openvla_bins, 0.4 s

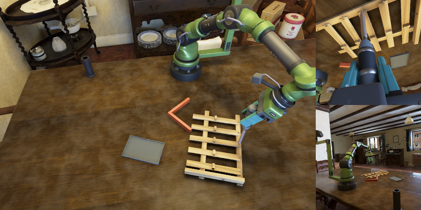R 294 42 717, -42 46 78, -38 69 -61, 34. Camera 1508, -4 -67 -74

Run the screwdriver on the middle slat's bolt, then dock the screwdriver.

122 123 135 114 136 121 1
